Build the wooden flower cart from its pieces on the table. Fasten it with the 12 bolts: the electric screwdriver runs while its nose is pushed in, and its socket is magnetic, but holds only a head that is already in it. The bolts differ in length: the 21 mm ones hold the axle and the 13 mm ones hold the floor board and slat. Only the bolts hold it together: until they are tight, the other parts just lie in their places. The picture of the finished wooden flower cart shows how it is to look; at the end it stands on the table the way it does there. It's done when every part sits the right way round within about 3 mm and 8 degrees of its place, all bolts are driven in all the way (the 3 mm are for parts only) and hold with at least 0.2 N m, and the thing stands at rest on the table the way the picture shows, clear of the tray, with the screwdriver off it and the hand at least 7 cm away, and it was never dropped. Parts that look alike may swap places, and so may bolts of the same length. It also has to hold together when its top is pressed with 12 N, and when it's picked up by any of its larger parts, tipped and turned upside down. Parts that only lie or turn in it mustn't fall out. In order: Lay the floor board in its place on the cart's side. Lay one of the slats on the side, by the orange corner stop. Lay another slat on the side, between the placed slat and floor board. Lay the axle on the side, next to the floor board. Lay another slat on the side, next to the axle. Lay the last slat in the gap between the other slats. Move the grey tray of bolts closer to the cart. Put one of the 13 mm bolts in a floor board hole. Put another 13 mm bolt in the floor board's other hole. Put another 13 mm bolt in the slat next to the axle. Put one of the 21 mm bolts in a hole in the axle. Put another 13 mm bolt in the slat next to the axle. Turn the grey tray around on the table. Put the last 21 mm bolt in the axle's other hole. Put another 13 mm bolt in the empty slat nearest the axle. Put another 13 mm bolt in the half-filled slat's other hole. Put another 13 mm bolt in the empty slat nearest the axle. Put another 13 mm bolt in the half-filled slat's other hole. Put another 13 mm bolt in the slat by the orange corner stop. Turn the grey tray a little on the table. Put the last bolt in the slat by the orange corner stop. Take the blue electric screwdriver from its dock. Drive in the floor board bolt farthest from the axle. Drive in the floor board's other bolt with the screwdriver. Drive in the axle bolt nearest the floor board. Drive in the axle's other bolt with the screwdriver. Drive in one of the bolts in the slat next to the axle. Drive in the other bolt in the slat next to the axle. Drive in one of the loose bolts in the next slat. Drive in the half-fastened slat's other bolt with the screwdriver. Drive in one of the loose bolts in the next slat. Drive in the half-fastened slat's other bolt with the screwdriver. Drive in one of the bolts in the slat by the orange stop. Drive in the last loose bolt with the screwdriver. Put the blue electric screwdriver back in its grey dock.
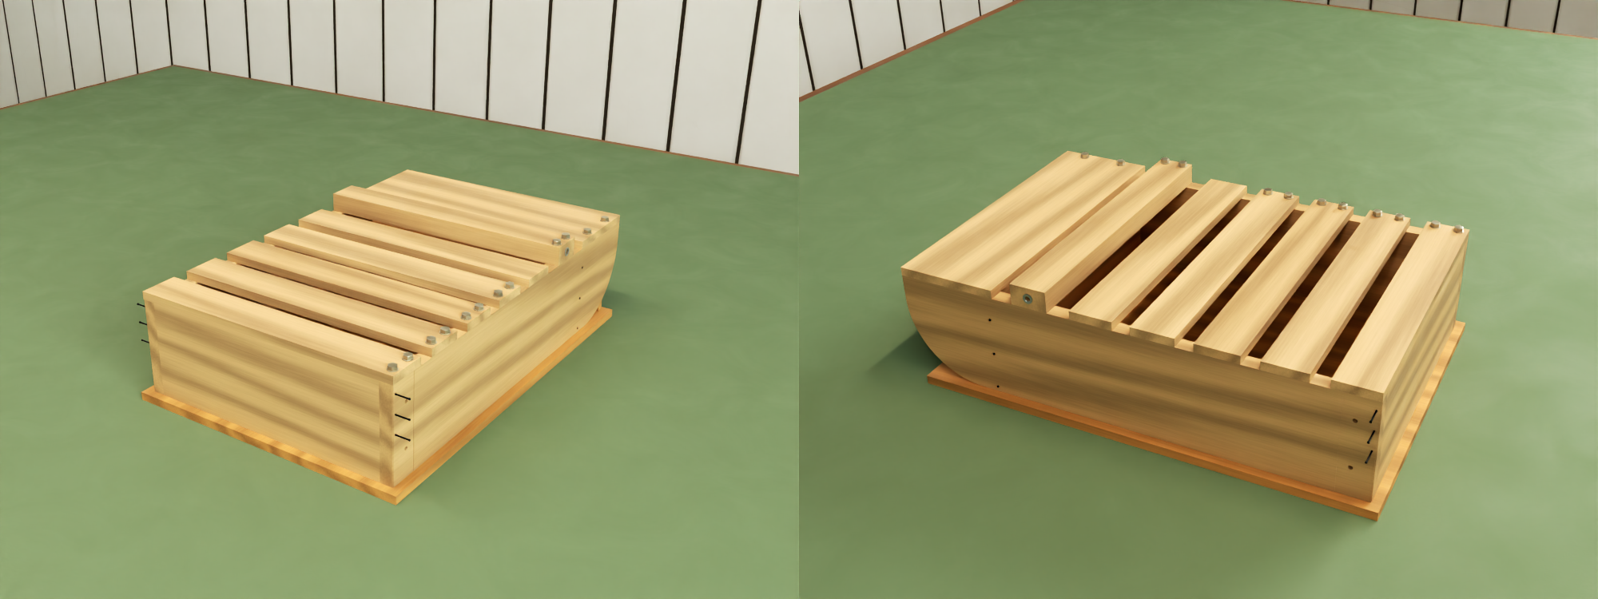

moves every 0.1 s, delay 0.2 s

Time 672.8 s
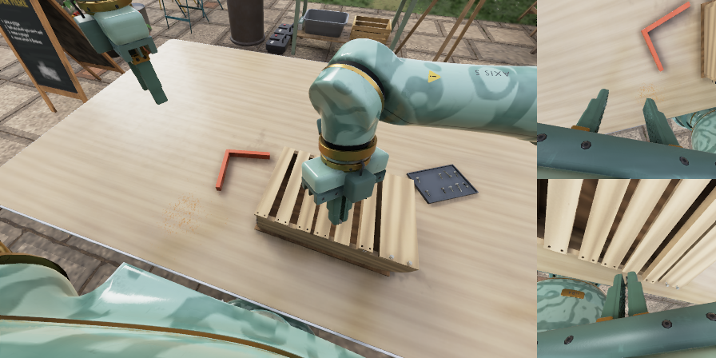C557 R527583282516593466593497536006e588529282 L444554336500600499567500426049e384510297 E518557

R498510498
R499507499
R500504500
R500501500
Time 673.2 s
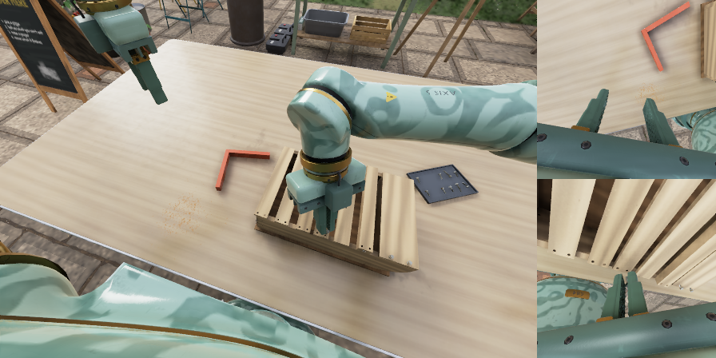C557 R525588281517591463593498536006e585532283 L444554336500600499567500426049e384510297 E518557

hold
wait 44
R500502501
R501505502
R501505501
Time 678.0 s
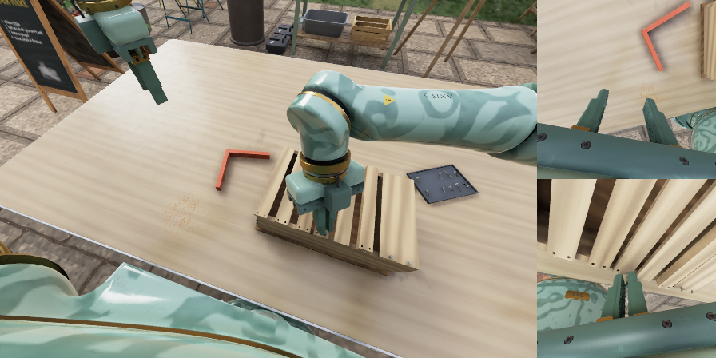C557 R525588281517591463593498536006e585533283 L444554336500600499567500426049e384510297 E518557

R501502499
R501501498
hold
R500501498
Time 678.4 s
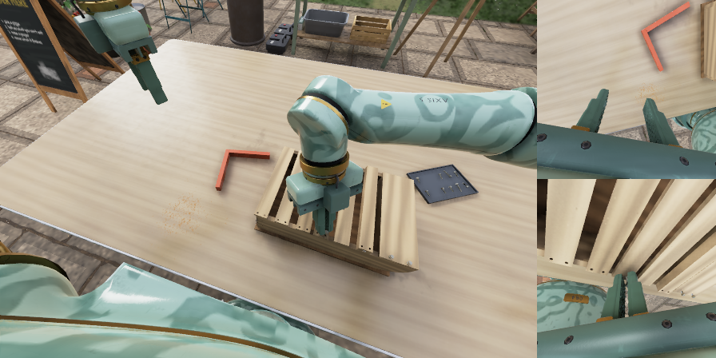C557 R525590282517591463593498536006e586534283 L444554336500600499567500426049e384510297 E518557

R500501497
hold
R501501499
R501500500
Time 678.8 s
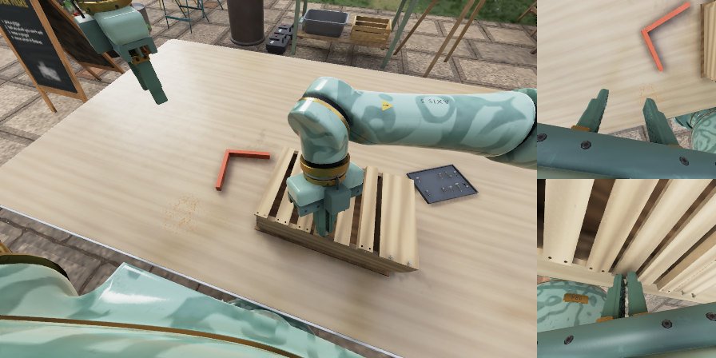C557 R525590281517591463593498536006e586534283 L444554336500600499567500426049e384510297 E518557

hold
R499499500
R498500501
R499500500
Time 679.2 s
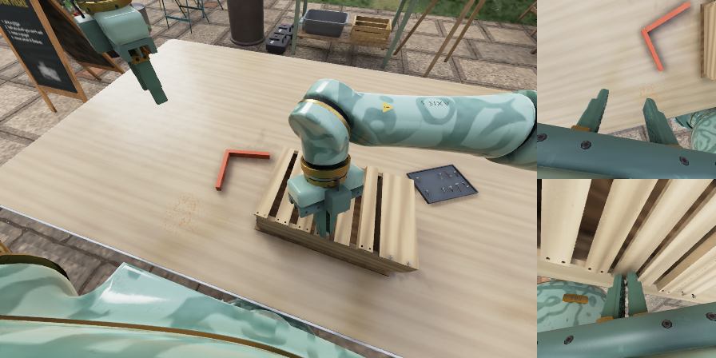C557 R525590281517591463593498536006e586534283 L444554336500600499567500426049e384510297 E518557

R501501499
hold
hold
hold
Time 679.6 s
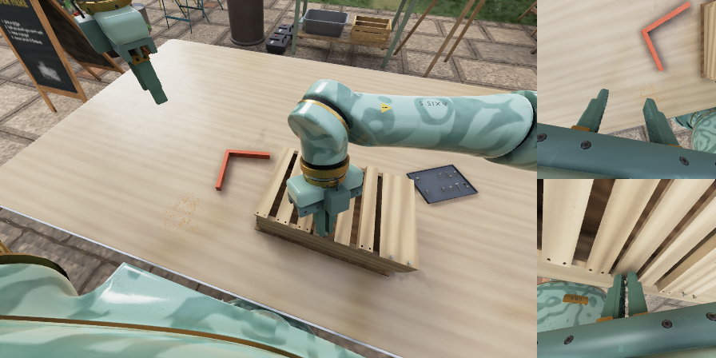C557 R525591281517591463593498536006e586534283 L444554336500600499567500426049e384510297 E518557

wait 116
R500499500500500500514
R500499500500500500505
hold
R500500499
hold
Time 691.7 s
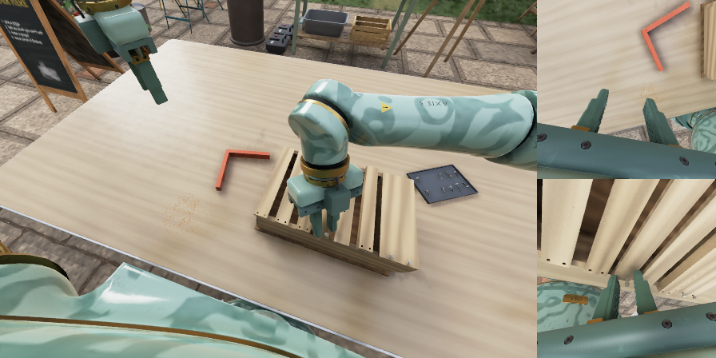C557 R525591282517591463593498536011e586534283 L444554336500600499567500426049e384510297 E518557

hold
hold
R500498499
R500496499
R500493499
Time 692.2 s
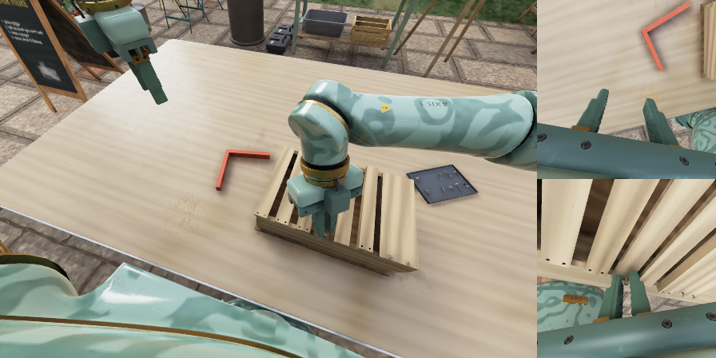C557 R525591281517591463593498536011e586534283 L444554336500600499567500426049e384510297 E518557

R500490499
R501490500
R502492501
R508493506502500501500
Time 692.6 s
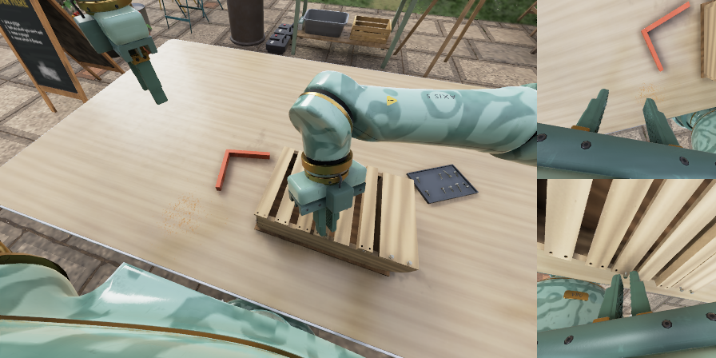C557 R525587281517591463593498536011e586532282 L444554336500600499567500426049e384510297 E518557

R515492511505500502500
R526494518508500502500
R535496524511501503500
R540498528512501503500
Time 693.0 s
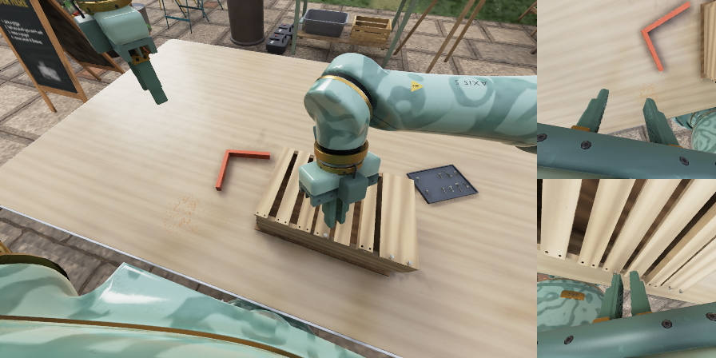C557 R532584286515594469593497536011e592528279 L444554335500600499567500426049e384510297 E518557

R541500530513500504500
R542501531514500504500
R542501530515500504500
R543501528516501504500
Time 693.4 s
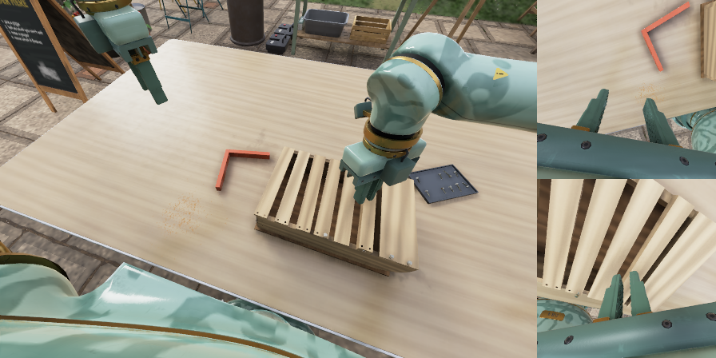C557 R549584299508599487594497534011e607526269 L444554336500600499567500426049e384510297 E518557

R543502526516501504500
R544504523516501505500
R545505521517500505500
R547505519518500505500
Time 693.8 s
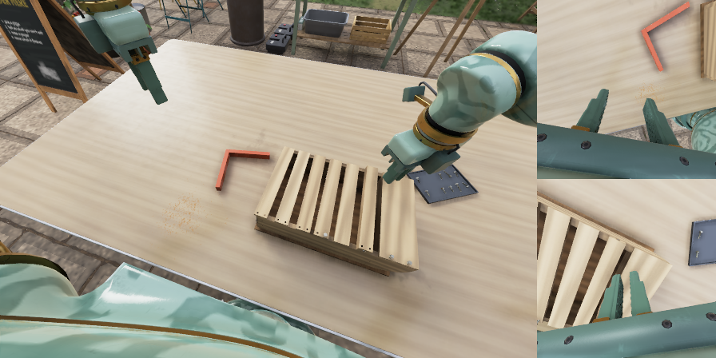C557 R568585311501600510594496532011e619529255 L444554336500600499567500426049e384510297 E518557

R547505519518501506500
R546507516518501506500
R546508514519501506500
R546510510519501507500
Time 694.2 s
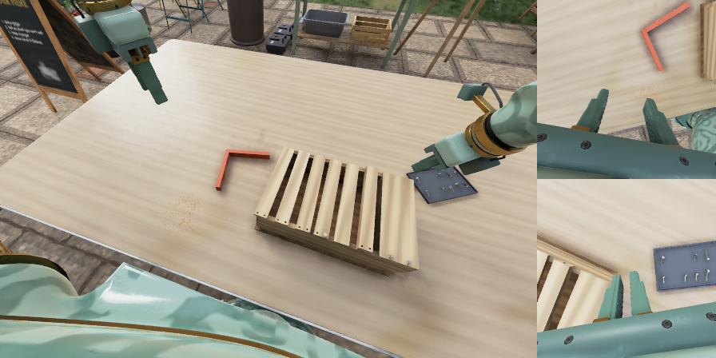C557 R588588319493593535595496531011e628536237 L444554336500600499567500426049e384510297 E518557

R546512507519500507500
R545512503520500507500
R544512500520501508500
R541512496519501508500
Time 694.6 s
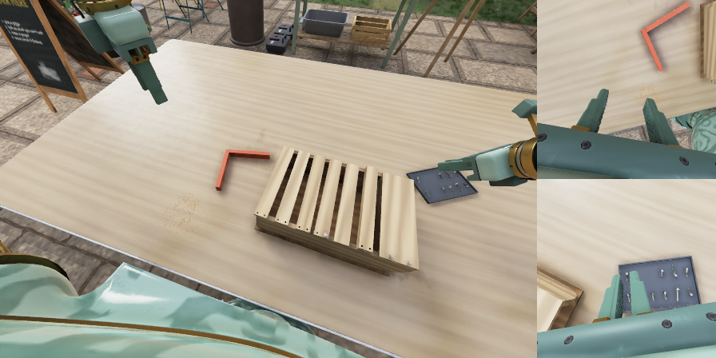C557 R608593322484579559595497530011e632541219 L444554336500600499567500426049e384510297 E518557

R538513493518500507500
R531513492515500505500
R523513493511501504500
R513512495507501502500
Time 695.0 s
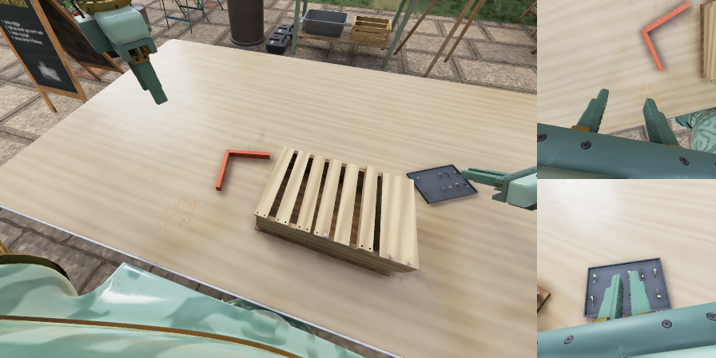C557 R623598320477561576596499529011e632544208 L444554336500600499567500426049e384510297 E518557

R506509497
R501505499
hold
hold
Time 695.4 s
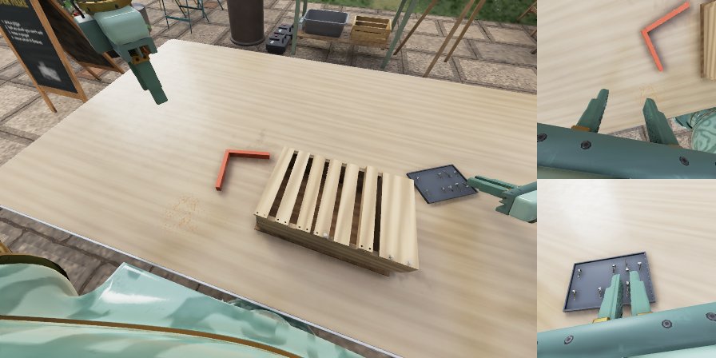C557 R627602319477555580596499528011e632547207 L444554336500600499567500426049e384510297 E518557

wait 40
R500500501
R499501504
R497504510501500501500
R495507515501499501500
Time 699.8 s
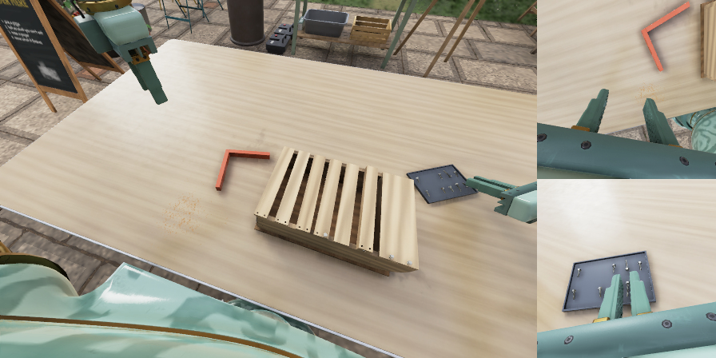C557 R627603319477555580596499528011e632547208 L444554336500600499567500426049e384510297 E518557

R494509517
R495508516
R496508513
R498507508
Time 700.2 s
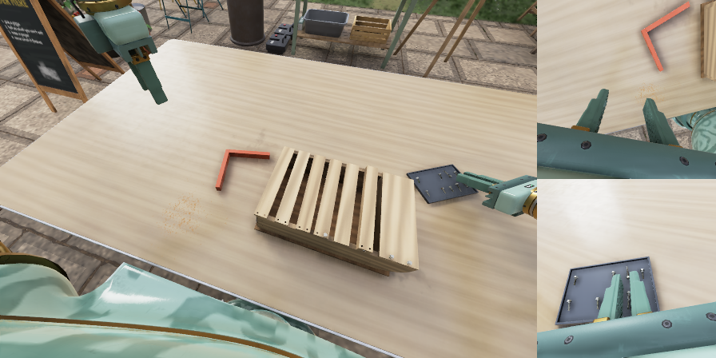C557 R625606326475554580596500530011e631552214 L444554336500600499567500426049e384510297 E518557

R499506503
R500504500
R500502499
hold
